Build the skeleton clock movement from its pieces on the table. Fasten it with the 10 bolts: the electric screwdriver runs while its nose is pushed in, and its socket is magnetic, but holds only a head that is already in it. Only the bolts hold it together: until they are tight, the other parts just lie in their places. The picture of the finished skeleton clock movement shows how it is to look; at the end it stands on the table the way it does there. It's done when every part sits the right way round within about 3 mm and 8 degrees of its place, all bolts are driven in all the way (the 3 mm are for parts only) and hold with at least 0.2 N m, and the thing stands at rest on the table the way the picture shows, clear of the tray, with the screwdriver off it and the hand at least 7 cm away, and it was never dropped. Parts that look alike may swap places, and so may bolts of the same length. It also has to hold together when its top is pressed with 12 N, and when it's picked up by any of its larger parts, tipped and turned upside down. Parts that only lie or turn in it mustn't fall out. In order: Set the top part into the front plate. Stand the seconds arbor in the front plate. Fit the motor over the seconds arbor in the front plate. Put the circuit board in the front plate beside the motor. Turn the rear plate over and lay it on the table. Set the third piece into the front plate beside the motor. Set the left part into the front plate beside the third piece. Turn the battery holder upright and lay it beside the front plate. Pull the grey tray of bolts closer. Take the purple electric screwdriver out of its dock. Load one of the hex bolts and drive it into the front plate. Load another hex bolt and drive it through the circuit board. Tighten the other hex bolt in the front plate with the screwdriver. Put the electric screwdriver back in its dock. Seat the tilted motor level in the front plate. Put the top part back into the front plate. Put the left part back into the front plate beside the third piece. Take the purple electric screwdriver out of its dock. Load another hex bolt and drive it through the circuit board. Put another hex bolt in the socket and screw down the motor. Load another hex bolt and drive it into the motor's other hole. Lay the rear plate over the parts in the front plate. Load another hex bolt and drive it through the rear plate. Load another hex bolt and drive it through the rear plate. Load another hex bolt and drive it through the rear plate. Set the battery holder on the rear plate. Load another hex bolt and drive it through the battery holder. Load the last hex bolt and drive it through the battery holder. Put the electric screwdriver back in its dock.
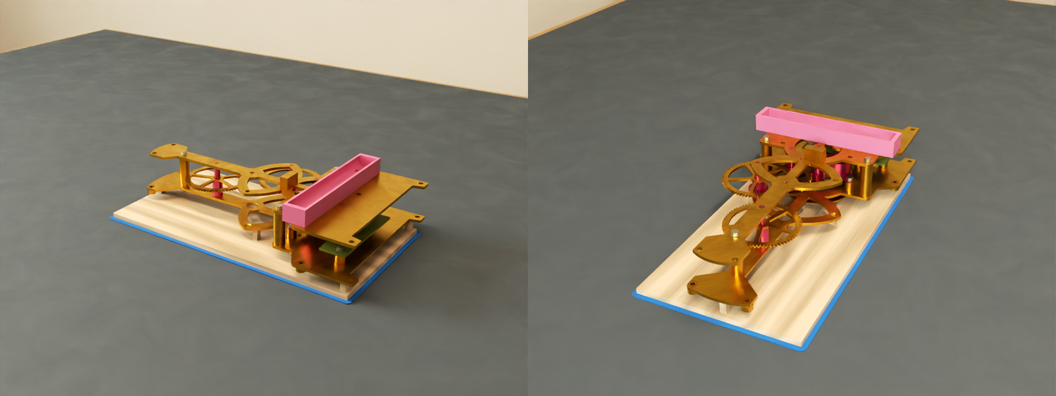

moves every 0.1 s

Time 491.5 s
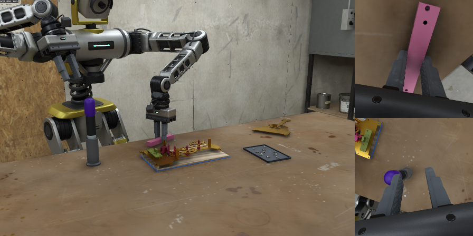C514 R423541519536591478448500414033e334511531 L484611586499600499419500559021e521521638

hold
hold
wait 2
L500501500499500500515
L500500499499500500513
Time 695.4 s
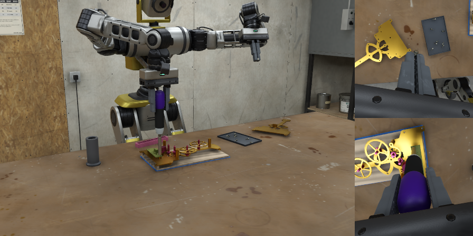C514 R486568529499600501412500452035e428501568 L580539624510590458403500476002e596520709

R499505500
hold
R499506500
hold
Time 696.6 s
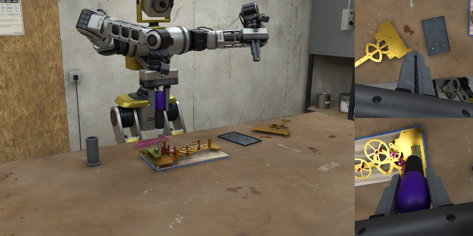C514 R486568529499600501412500452035e427502568 L580539624510590458403500476002e596520708

hold
hold
R500505500
hold
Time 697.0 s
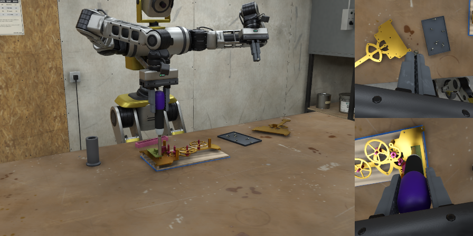C514 R486568529499600501412500452035e427502568 L580539624510590458403500476002e596520708

R500505500
hold
R500505500
hold
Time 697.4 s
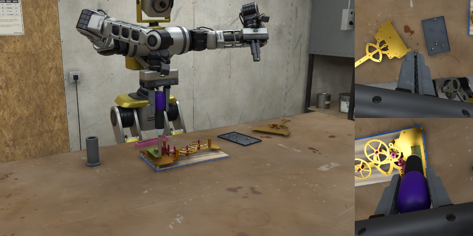C514 R486568529499600501412500452035e428502568 L580539624510590458403500476002e596520708

R500506500
hold
hold
hold
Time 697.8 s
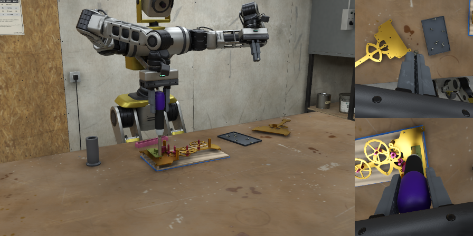C514 R486569529499600501412500452035e428502568 L580539624510590458403500476002e596520708

hold
hold
hold
hold
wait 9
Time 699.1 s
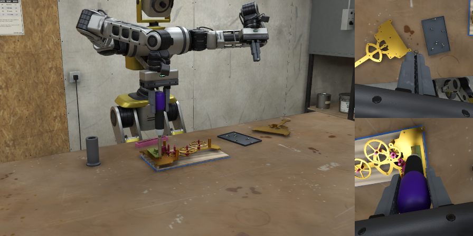C514 R486569529499600501412500452035e428502568 L580539624510590458403500476002e596520708

R500498501 L495505495499504501500
R502484503 L488514488496511504500
R508472509 L481523482494518507500
R516461517 L477528480492522509500
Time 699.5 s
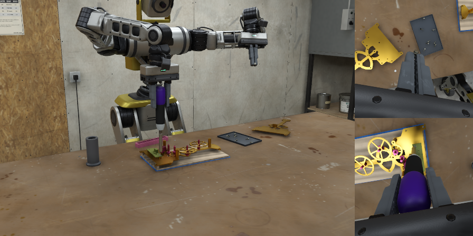C514 R487563531499600502412500452035e428499569 L575545619498589454401493491002e596522709

R521462523 L475530477491525510500
R524464527 L474530476491526510500
R523467527 L474530476490526511500
R523468527 L474530477489525511500e501514485
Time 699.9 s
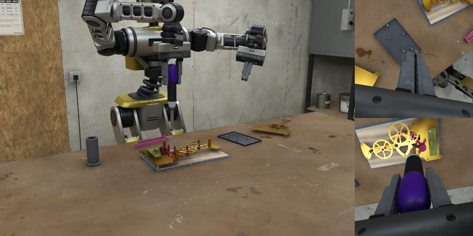C514 R497547542499600502412500452035e432491572 L564558609466579449407480530002e596527707

R523470528 L475530477488524510500
R525472531 L474530477486523510500
R527479534 L474530477484521511500
R530487537 L475529477482520511500
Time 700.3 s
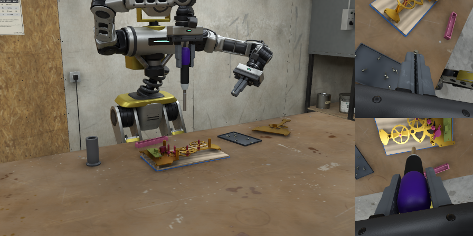C514 R508536555499600502412500452035e439485576 L553571599438562452427476564002e596537697

R531496539e523491513 L475529478481519511500
R531502539 L475528479481519511500
R530506537 L476526480481518510500
R530507535 L478524481482516510500
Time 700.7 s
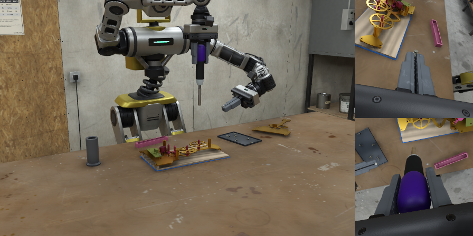C514 R521536572499600501413500452035e450482582 L542583590417537459452487587002e589555684

R527510530 L478520484485514508500
R521515523 L479514487488510506500
R512517514 L481509490492506504500
R505517506 L484503493
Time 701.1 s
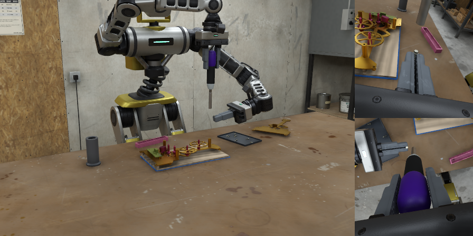C514 R530542582499600502412500452035e459484584 L533590584408521468467499594002e580565672

R501512502 L489500495499501500500
L495500498
R499500500
hold
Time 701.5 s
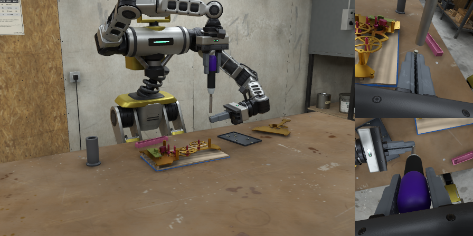C514 R531546583499600502412500452035e459485584 L530590583407520469468500595002e579565671

hold
hold
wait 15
R500501500
R501504500
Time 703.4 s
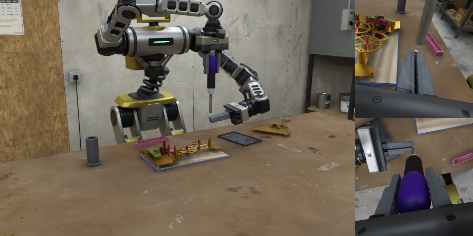C514 R531546582499600502412500452035e459485584 L530590583407520468468500595002e579565671

R500506500
R500505500
R500505500
R500506500
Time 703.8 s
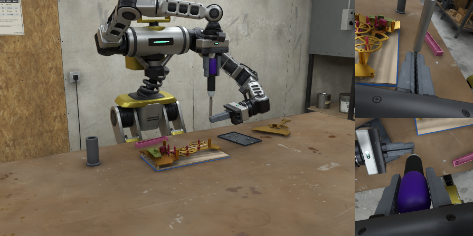C514 R531548582499600502412500452035e459487583 L530590583407520468468500595002e579565671

R499506500
R499507500
R500507500 L499497500498500505500
L499496499496500511500
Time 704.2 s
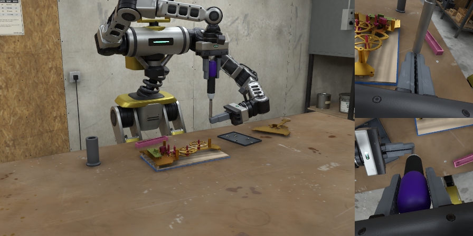C514 R531551582499600502412500452035e459487583 L530590583407519468468500595002e578566671

R502503501499500500500 L498496499495500514508
R502502501 L498496500495500513508
R501502502 L499497500497500509500
R499503502 L499497500
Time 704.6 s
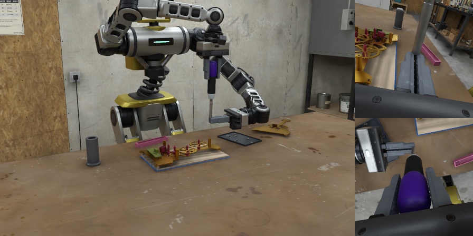C514 R531551583498600502412499452035e460487583 L530590583405502468468500595003e574570670

R497502501 L499497500499500502500
R497502499 L499498500499500501508
R498503497 L500498500500500501500
R499503496 L500498500
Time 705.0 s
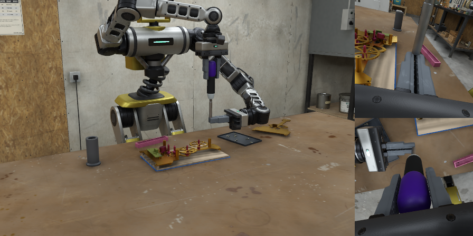C514 R530551583500600502413501452035e459487583 L530590583405501468468500595003e573571669

R501503497
R502503498
R501502500
hold
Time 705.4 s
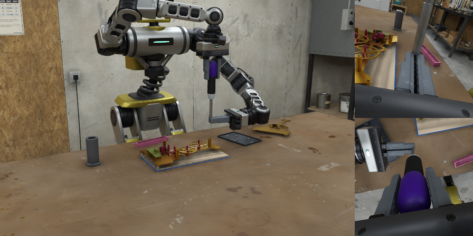C514 R531551582499600502413500451035e459488583 L530590583405501468468500595003e573571669

R499498500
R500494500
R500494500
L500501501500500500508
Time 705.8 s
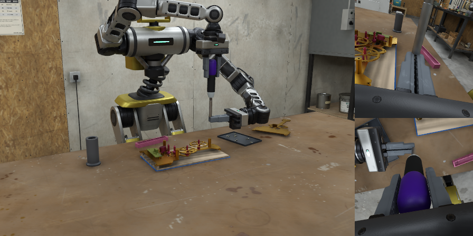C514 R531549582499600501412500452035e459487583 L530589582405500468468500595002e573571669

hold
hold
hold
hold
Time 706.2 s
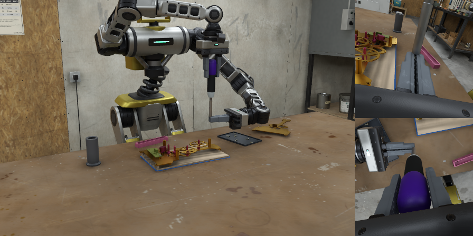C514 R531549582499600501412500452035e459487583 L530589583405499468468500595002e573571670

hold
hold
hold
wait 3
L500502500500500500518
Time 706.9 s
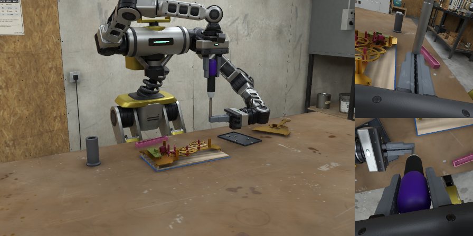C514 R531549582499600502412500452035e459487583 L530589583405499468468500595002e573571670

hold
hold
hold
hold
hold
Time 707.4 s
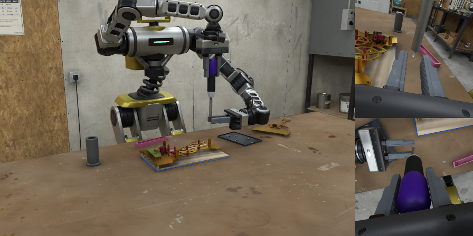C514 R531549582499600501412500452035e459487583 L530589583405499468468500595020e573571669

hold
hold
hold
hold
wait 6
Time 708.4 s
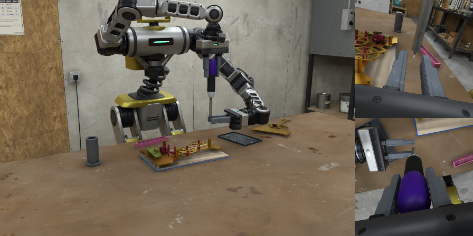C514 R531549582499600501412500452035e459487583 L530589583405499468468500595020e573571669

hold
hold
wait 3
R499497499 L503500502501500499497
R495493497500501500500 L516500505504499499500
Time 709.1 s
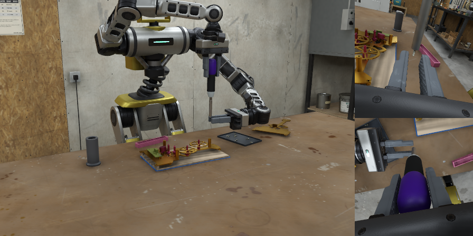C514 R530548582499600501412500452035e459487583 L531590583405501468468499595017e573571670

R491489494500503500500 L526501507510498498497
R488489492500504500500 L522503505522496497500
R486492491500504500500 L513504502531495495497e520479508
R481497487500505500500 L510505502535494494500
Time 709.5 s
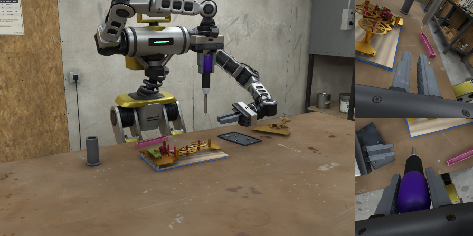C514 R525545578499600501410500457035e454484582 L539591585408518465461468586011e580564673

R478501484500506500500 L509506502535493494500
R477504483500506500500e478497494 L509506502535492495500
R476505484500507500500 L509505502534489494500
R476505484500507500500 L510505502533486494500
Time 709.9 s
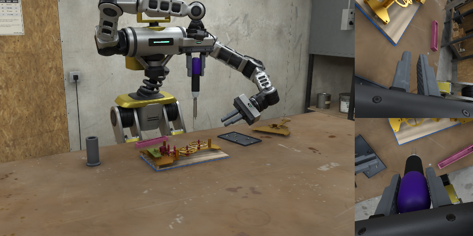C514 R515547571500600501406500466035e444484579 L543593586416543468446435554011e587555674

R476505483500506500500 L510504502532484493500
R476504484500506501500 L511505502532482493500
R475504485500507501500 L511505502531481493500
R475503485500507500500 L512504503530480493500
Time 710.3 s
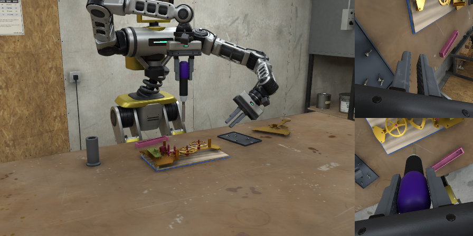C514 R504549564499600501403500476035e435484576 L548596587429565473431427504011e590545673

R475503484500507500500 L511503502528478492500
R476504484500507500500 L511504502526476491500
R476505484500506500500 L511504502524474491500
R475504483500506500500 L512503502523473491500
